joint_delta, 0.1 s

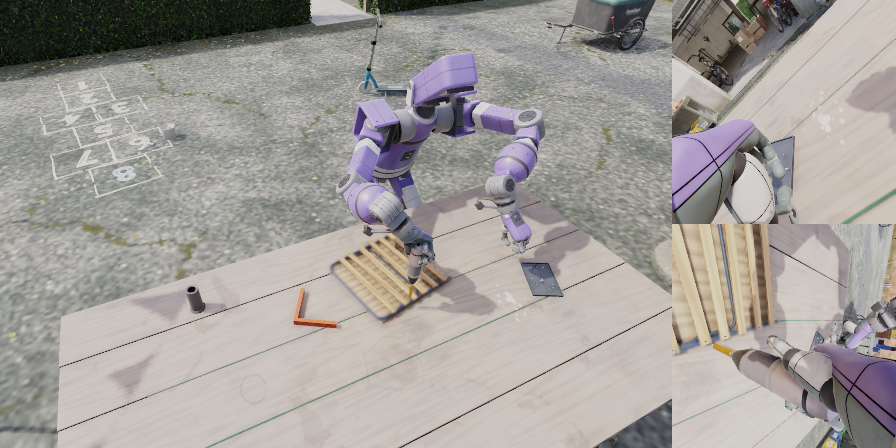R joints 107 43 -31 57 83 -92 -132, 685 -353 206, 77 2 -64, -36 84 -40, 0, tips 70 93 79, 21 43 90, 5 40 76, -13 44 51. L joints 139 14 -115 83 70 -69 75, 633 34 93, -6 18 -98, -100 -4 5, 4, tips 18 -33 106, 18 -61 107, 6 -44 74, -10 -40 66. Torso joints 307. Base. Camera 1320 -912 1063, -70 31 -64, 42 91 -1

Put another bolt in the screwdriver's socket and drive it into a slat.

R502499499498500497501500t495502502i500498494m500501494r500502498 L487498501464518474615500t500500501i500500500m500500500r500500500 T501
